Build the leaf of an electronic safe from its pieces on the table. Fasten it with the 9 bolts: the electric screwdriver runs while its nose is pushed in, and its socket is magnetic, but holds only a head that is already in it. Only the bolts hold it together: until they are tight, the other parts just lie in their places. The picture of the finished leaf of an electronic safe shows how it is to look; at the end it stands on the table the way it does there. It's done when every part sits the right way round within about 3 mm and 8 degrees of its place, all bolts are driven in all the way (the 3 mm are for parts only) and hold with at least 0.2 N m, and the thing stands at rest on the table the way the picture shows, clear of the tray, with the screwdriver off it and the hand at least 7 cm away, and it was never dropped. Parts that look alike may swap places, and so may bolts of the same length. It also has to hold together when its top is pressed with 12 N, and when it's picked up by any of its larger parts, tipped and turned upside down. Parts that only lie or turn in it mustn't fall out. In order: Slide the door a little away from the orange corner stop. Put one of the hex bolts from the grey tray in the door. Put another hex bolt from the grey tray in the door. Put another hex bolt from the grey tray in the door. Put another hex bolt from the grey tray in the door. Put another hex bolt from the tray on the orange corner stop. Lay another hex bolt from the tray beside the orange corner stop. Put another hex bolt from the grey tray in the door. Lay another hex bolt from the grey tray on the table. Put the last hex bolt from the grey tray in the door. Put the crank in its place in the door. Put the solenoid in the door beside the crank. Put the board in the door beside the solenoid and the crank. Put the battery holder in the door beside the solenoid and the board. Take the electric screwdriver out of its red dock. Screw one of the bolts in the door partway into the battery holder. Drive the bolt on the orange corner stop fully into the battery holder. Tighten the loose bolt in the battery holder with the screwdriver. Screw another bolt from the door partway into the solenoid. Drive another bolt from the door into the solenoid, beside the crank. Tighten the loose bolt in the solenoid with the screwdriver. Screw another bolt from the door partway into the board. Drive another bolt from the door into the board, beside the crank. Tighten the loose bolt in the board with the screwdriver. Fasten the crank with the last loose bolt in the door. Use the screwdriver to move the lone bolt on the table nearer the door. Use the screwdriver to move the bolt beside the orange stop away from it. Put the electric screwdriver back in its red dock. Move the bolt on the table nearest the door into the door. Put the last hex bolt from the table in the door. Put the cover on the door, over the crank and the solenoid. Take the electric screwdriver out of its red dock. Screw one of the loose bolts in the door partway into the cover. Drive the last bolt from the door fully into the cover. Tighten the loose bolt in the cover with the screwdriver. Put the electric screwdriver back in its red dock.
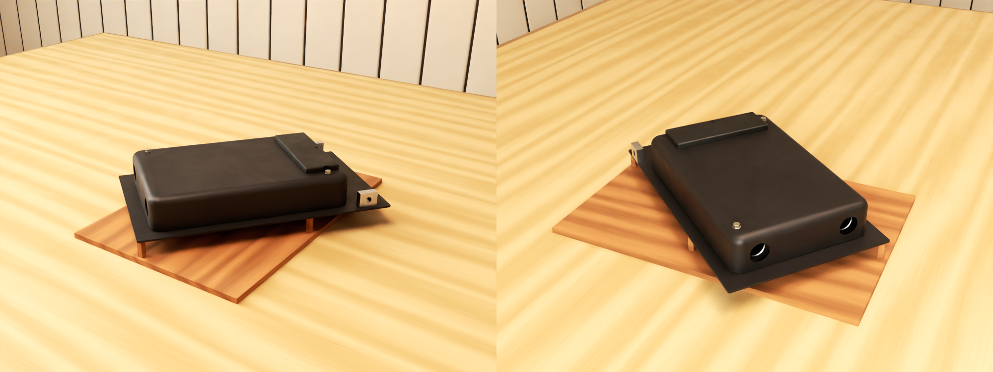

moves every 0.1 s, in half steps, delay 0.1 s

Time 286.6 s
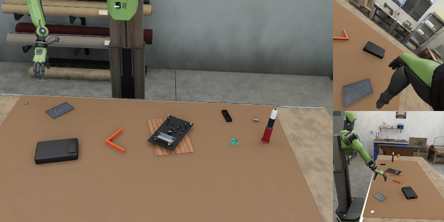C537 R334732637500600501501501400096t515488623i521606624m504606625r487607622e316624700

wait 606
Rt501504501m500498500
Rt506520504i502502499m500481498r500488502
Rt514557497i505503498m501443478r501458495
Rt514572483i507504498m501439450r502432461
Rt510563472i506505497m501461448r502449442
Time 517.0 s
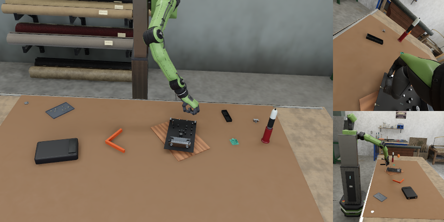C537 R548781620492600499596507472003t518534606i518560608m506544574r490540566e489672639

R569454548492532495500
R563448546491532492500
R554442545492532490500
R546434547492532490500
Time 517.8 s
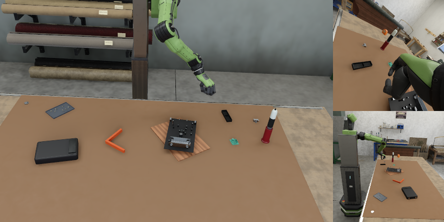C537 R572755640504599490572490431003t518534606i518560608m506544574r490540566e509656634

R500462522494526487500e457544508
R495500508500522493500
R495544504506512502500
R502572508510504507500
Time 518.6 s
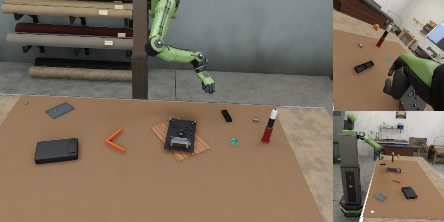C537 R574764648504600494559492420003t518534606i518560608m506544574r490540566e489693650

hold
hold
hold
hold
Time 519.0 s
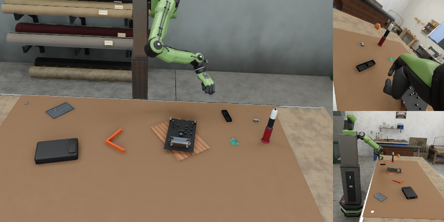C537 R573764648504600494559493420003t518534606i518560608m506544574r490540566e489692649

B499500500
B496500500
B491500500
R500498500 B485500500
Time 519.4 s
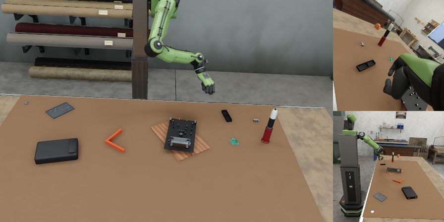C537 R573764648504600494559493420003t518534606i518560608m506544574r490540566e488692649

B479500499
R496498499 B473500499
B468500499
B463500499
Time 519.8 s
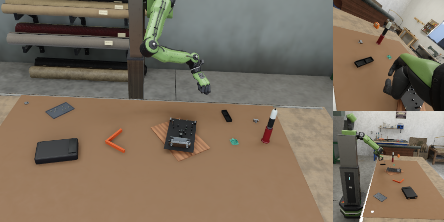C537 R565764647504600494559493420003t518534606i518560608m506544574r490540566e480692649

B458500499
B453500499
B448500499
B444500499
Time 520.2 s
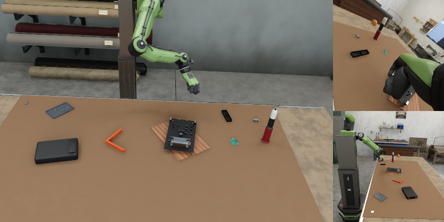C537 R547764646504600494559493419003t518534606i518560608m506544574r490540566e463692648

B440500499
B437500499
B434500499
B430500498
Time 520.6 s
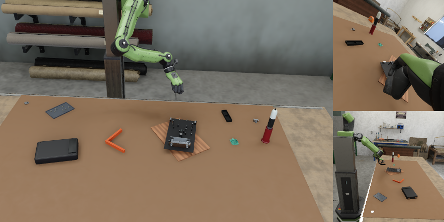C537 R523764645504600494559492419003t518534606i518560608m506544574r490540566e438692647

B428500498
B426500498
B424500499
B423500498
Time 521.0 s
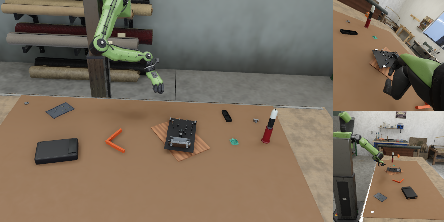C537 R493764644504600494558492419003t518534606i518560608m506544574r490540566e408692646

B422500498
R498500499 B422500498
B422500499
R500500500 B422500498
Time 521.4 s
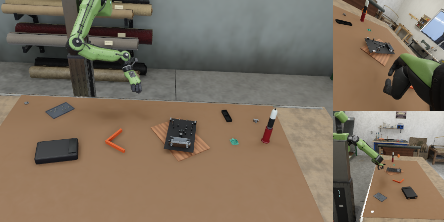C537 R460764642504600494558492419003t518534606i518560608m506544574r490540566e376692645

B423500498
B424500498
B426500499
B428500499
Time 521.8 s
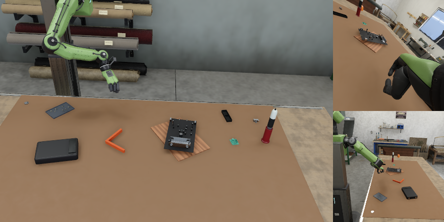C537 R427764641504600494557492419003t518534606i518560608m506544574r490540566e343692644

B431500499
B433500498
B437500498
B441500498
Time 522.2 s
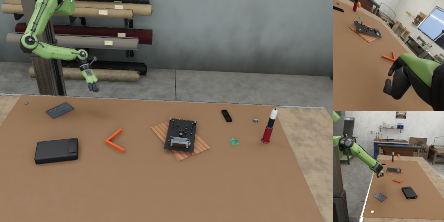C537 R398764640504600494557492418003t518534606i518560608m506544574r490540566e314692643

R502500501 B445500499
B448500499
B453500499
R502500501 B458500499
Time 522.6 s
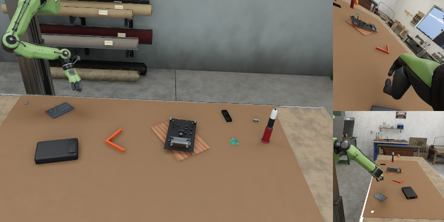C537 R374764639504600494557492418003t518534606i518560608m506544574r490540566e290692643

B463500499
R503500502 B469500500
B474500500
B480500500
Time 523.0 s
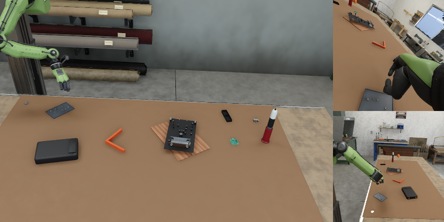C537 R357764639504600494557492418003t518534606i518560608m506544574r490540566e272692642

B485500500
B491500500
hold
hold
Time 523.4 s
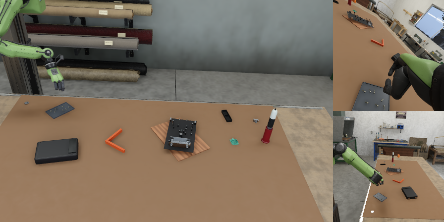C537 R352764639504600494557492418003t518534606i518560608m506544574r490540566e268692642

hold
hold
R500500500
hold
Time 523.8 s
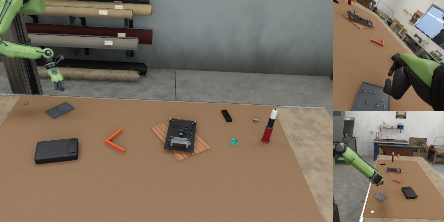C537 R352764639504600494557492418003t518534606i518560608m506544574r490540566e268692642

hold
hold
hold
hold
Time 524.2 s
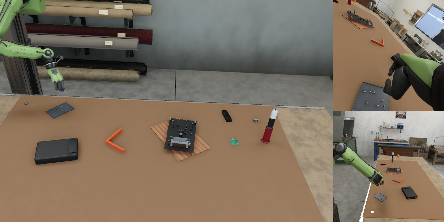C537 R352764639504600494557492418003t518534606i518560608m506544574r490540566e268692643

hold
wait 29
R500502500
R500512500
R500528500e500528500
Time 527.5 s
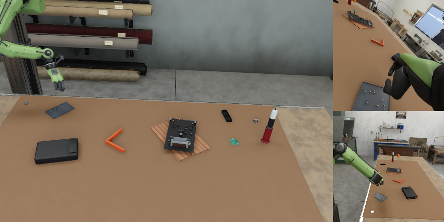C537 R352764638504600494557493418003t518534606i518560608m506544574r490540566e268692643

R501542503e500544496
R499554502e502556492
R499554502e501554494
R499546502e502548492
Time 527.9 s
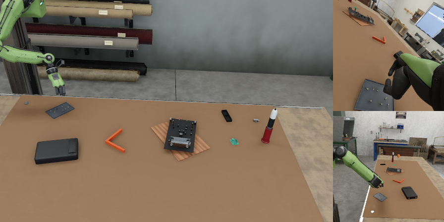C537 R352775638504600494557493418003t518534606i518560608m506544574r490540566e267703644

R499530502e502534489
hold
hold
hold
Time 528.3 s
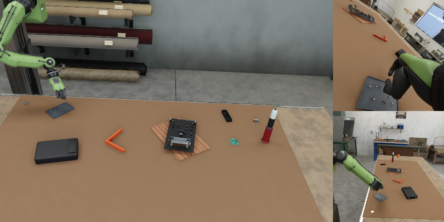C537 R352779639504600494557492418003t518534606i518560608m506544574r490540566e268707642

hold
hold
hold
R500504500
R500514500e500516500
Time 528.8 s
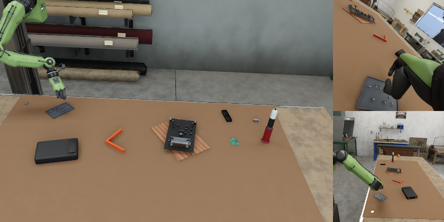C537 R352779639504600494557492418003t518534606i518560608m506544574r490540566e268707642

R502530501e500532500
R502546501e501548498
R500554500e501554498
R499552502e499552497
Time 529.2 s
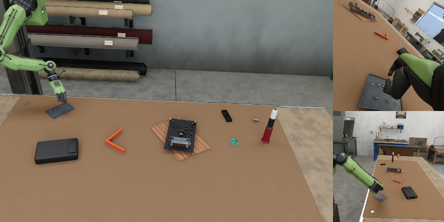C537 R352787638504600494557493418003t518534606i518560608m506544574r490540566e268715643

R499542502e500544496
R499526502
hold
hold
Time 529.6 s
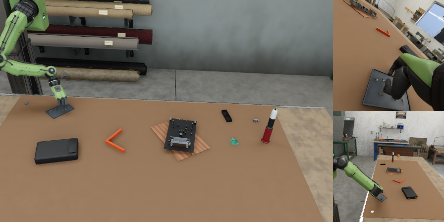C537 R352793639504600494557493418003t518534606i518560608m506544574r490540566e268721643

hold
hold
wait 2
R504496505
R512490512498498499500
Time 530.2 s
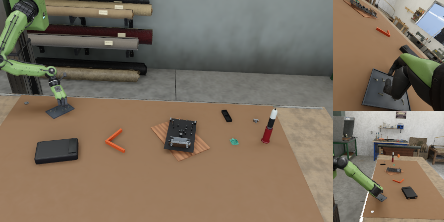C537 R352793639504600494557493418003t518534606i518560608m506544574r490540566e267721643

R517484518498496499500
R516482519498496499500
R514486516498496499500
hold
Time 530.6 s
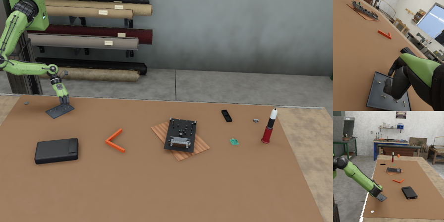C537 R355790641504600494558492419003t518534606i518560608m506544574r490540566e269723644

hold
R500500500
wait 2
R500498500
R500496500
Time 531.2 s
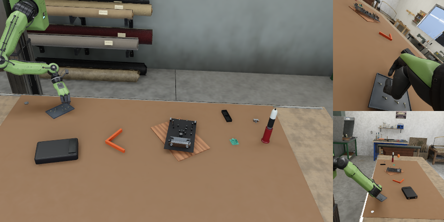C537 R356789642505600493559492420003t518534606i518560608m506544574r490540566e269724644

hold
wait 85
R499502502
R502512504502498501500
R504522505503496502500
